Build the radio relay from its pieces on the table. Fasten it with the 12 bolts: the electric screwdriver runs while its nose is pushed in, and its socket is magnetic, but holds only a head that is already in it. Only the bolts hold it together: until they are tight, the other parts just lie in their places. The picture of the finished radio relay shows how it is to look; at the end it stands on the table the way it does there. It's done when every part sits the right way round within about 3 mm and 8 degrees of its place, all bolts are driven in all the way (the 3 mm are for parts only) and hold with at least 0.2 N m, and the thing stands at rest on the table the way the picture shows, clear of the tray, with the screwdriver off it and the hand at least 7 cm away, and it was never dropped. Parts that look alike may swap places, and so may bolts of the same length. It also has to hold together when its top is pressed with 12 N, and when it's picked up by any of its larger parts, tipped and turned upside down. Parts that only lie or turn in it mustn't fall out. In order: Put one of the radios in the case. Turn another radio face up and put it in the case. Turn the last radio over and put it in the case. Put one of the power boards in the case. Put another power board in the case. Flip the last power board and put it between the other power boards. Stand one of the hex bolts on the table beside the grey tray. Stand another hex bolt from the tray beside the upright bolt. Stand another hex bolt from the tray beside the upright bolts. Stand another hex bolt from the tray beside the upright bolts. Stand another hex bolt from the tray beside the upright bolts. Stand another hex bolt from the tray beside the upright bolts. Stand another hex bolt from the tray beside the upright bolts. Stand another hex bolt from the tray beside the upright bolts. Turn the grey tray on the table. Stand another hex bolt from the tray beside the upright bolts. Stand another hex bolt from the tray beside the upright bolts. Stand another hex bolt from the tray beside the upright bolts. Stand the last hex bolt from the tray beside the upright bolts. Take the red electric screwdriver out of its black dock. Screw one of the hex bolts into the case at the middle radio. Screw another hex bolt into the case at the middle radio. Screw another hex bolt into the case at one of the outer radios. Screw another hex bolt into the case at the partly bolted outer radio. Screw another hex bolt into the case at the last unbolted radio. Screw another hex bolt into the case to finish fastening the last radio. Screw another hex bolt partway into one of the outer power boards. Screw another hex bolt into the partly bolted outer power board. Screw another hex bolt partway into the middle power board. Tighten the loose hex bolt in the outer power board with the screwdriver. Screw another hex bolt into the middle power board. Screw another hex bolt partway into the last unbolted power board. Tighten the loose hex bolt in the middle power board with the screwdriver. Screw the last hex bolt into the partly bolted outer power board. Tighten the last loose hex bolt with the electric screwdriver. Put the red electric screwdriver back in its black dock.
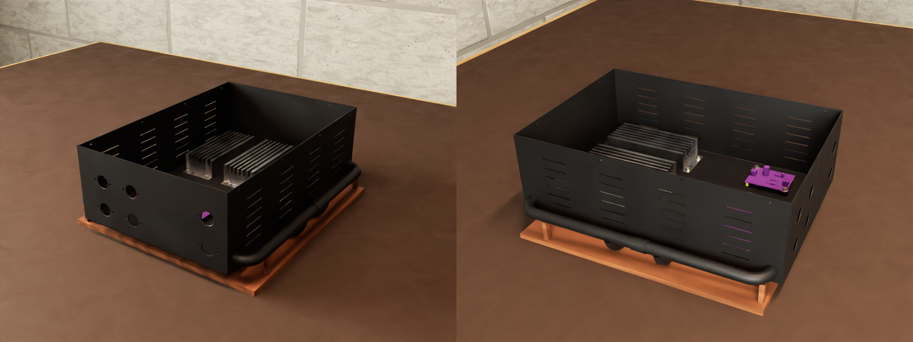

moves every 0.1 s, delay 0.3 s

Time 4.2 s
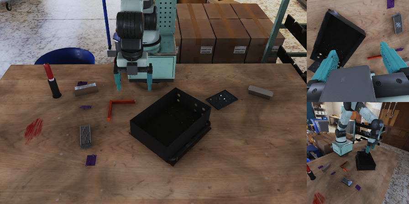C543 R487640415500600500400500499094e490554492

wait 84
R500497500
R500492500
R499489500
R497492501
R494498502
R491504503500499500500
R487510505500498500496
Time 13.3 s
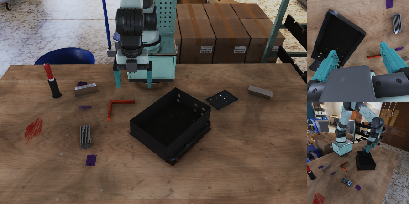C543 R487637416500600500400500499094e490553493

R484515507500498500500
R480520508500498500493
R475526509500498500500
R470532510500497500496
R468536511500497500500
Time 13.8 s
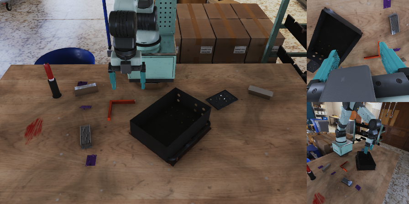C543 R481641418500600500400500496087e488553494

R466539512500497500497
R466540513500496500500
R465540514500496500496
R465540514500497500500
R464541513500497500496
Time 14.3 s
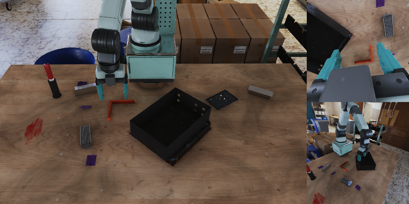C543 R465659424500600500400500491080e481555491

R466540511500496501500
R466539511500496501497
R466540512500497500500
R465540513500497500496
R468537512499497500500
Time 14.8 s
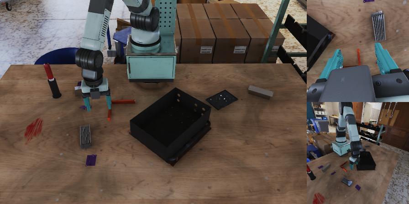C543 R447680430500600500401500484069e470563484

R469534511499497501500
R474529509500497501500
R478523507500498500497
R484517506500499500500
R489511503500499500500
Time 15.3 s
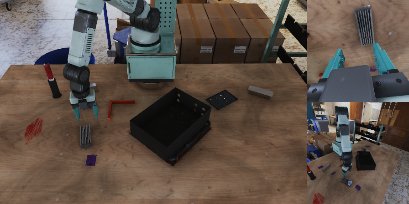C543 R431699436500600500402500479065e455574480

R496506501
hold
hold
R500499500
hold
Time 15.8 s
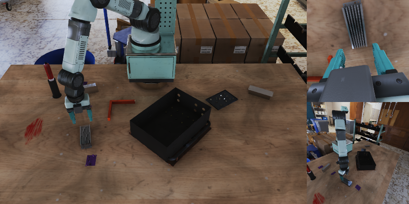C543 R424706438500600500403500477062e449580479

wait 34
R500503497
R501510491
R503517485
R504522483
R504524484
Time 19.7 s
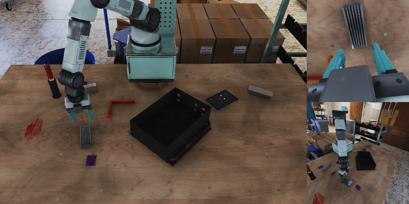C543 R424706438500600500403500477062e449580478

R502525489
R500524494
R500520498
R500515499
R500508500
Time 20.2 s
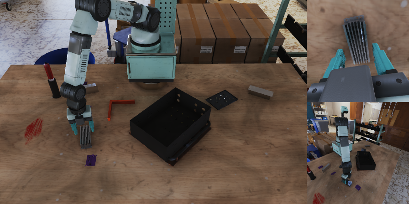C543 R426716431500600501403500477062e449591471

hold
hold
hold
hold
R500500500500500500460
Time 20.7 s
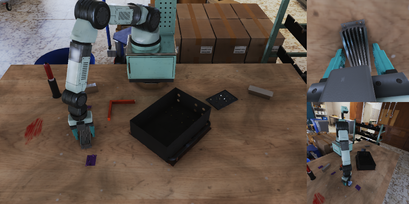C543 R426723430500600500403500477062e448596469

R500500500500500500460
R500500500500500500460
R500500500500500500460
R500500500500500500490
R500500500500500500490
R500500500500500500490
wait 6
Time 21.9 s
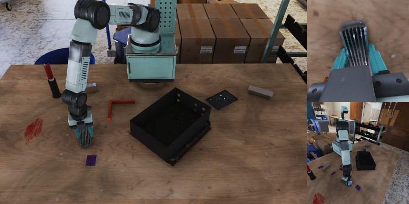C543 R426723430500600500403500477046e448596469

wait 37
R500499500
R501491500
R502481501500499500500
R506474500500495500500
R511474500500491500500
R517474500500488500500
R520474500500486500500
R524471499500483500500
R525470500500482500500
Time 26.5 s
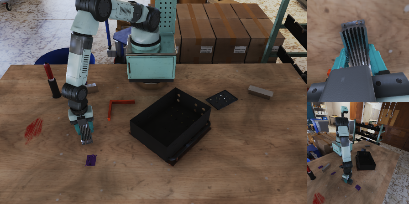C543 R428714430500600500404500470046e450589472

R527467499500480500500
R527468500500480500500
R528469498500480500500
R528472498500481500500
R528475499501480500500
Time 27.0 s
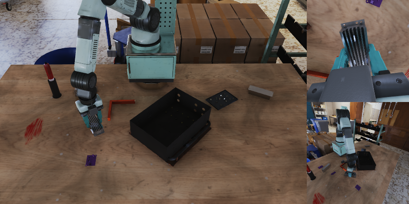C543 R440700430500600500417500444046e457576477

R527481500500480500500
R528485499500480500500
R528490499500480500500
R527494499500481499500
R527497499500480499500
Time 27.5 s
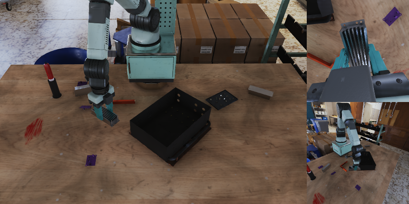C543 R454687430500600500442500419046e463567483

R527498500500480500500
R528498501500480500500
R528499500500481500500
R527500499500481500500
R528501499500480500500
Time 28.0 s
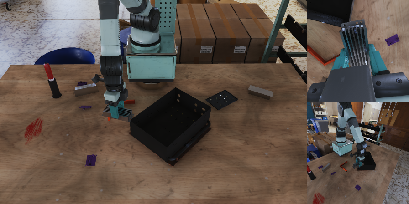C543 R468684429500600500474500403046e467564484

R528501499500480500500
R527501498500480500500
R528500498500480500500
R527500499500481500500
R528501500500480500500
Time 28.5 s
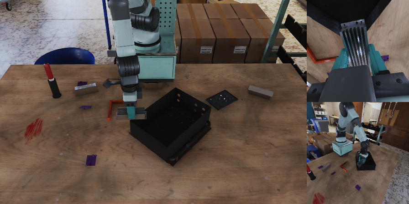C543 R482684429500600500508500400046e472564482

R528502500500480500500
R528502499500480500500
R527502498500482500500
R525501498500483500500
R521502499500485499500
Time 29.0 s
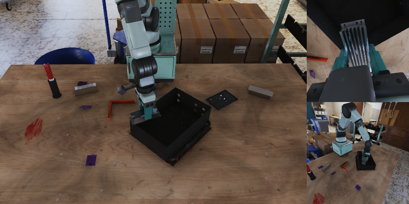C543 R497685428500600500543500410046e476566479

R518503499500487499500
R513503499500490500500
R511503499500492500500
R507506500500495500500
R504509500
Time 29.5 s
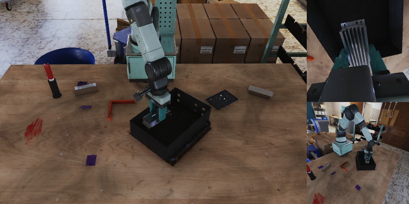C543 R509687428500600500567500426046e479569475

R501507500500499500500
R500503500
hold
hold
hold
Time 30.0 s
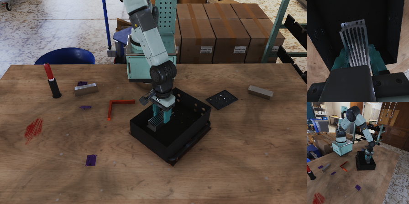C543 R512690427500600500573500432046e481571473

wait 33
R500502500
R498512500
R497523499
R498532500
R500537500
R500537500
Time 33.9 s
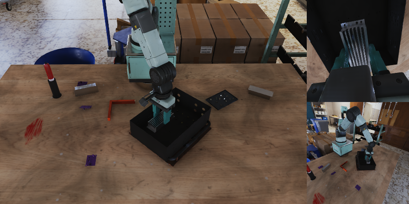C543 R512692427500600500573500432046e481572472

R500533499
R500526500499499500500
R500518501
R500508500
R500502500
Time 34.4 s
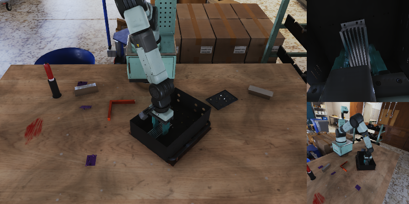C543 R511710427500600500573500432046e484583463

hold
hold
R500499500
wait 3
R500501500
R500503501
hold
hold
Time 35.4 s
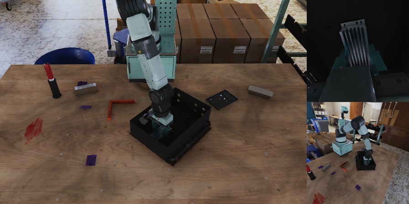C543 R511715427500600500574499432046e485587461

R499499500
hold
hold
hold
hold
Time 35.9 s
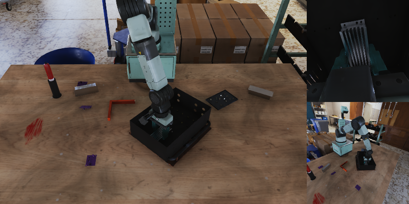C543 R511716428500600500574499432046e486587461

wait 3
R500500500
hold
R500500500
R500500500
R500501500
hold
hold
R500500500
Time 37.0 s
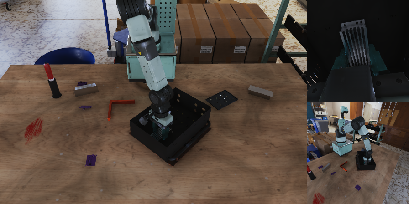C543 R511717428500600500574499432046e486587461

R500501500
hold
hold
R501500501500500500500
hold
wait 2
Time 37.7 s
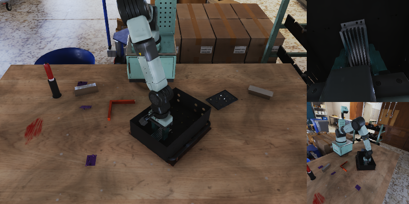C543 R511717427500600499574499432046e486588460

hold
hold
hold
hold
R501501501500500500514
R501501501500500500508
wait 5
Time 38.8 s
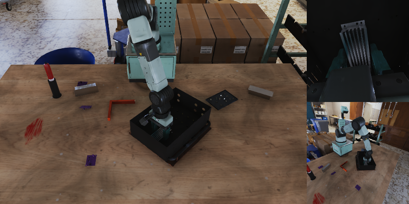C543 R511718428500600499574499432054e486588460

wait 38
R500495500
R500483501
R500471501
R499462501
R500460500
R500461499
R500466499
R500475500
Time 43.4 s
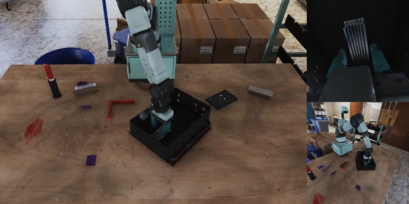C543 R511707428500600499574499432054e484581465

R499482500500501500500
R496490501500503500500
R493494503500505500500
R489497504500507500500
R485497505500510500503
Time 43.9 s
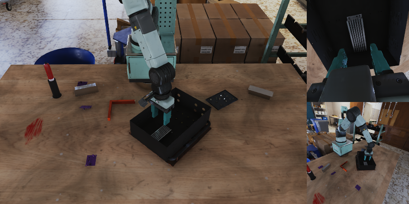C543 R511692428500600499573499432054e481571473

R481498506500513500500
R478498507500516500496
R475498508500518500500
R473498509501520500494
R472498509501520500500
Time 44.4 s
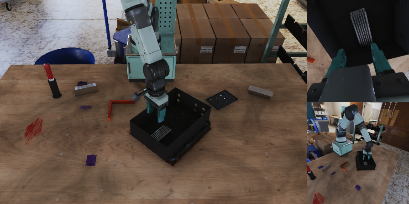C543 R505690430500600499562499422057e479568476

R471498508500520500500
R471499508500519500500
R471499508500520500500
R472500508500520500500
R473500508500520500497
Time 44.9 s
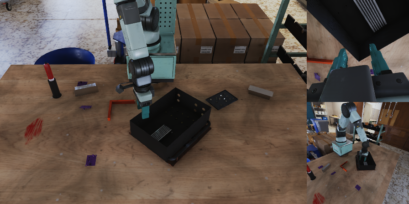C543 R491689434500600499532499405051e474565481

R472500509500520500500
R472499509500520500500
R472498508500520500500
R474498509500520500500
R475500510501519500500
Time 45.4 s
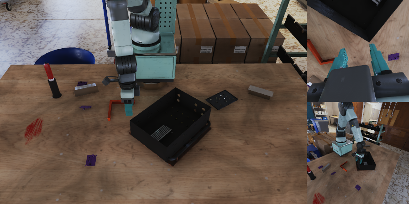C543 R477689439500600499497499400050e470563485

R475501512501520500500
R477500514500520500500
R478500516500520500503
R479500517500520500500
R480500518500520500495
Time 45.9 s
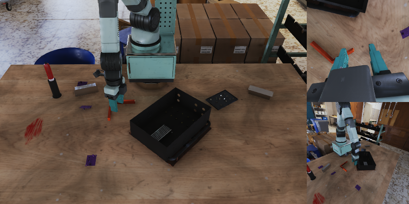C543 R463688444500600500463500407048e466561488

R481500519500520500500
R482500518500520500500
R482499519500520500500
R483499519500519500500
R482500520501520500500
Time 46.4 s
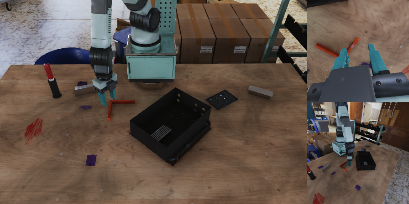C543 R453688452500600500432500427046e463559493

R482500519501520500500
R480500519500520500500
R481500518500519500500
R482499519500520500500
R483499519500520500500
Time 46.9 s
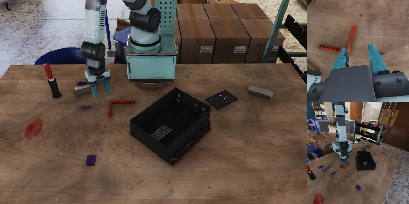C543 R443688462500600500411500455046e460558497

R483500520500520500500
R485502519500520500500
R486504520501520500500
R488505521501520500500
R490506521500520500500
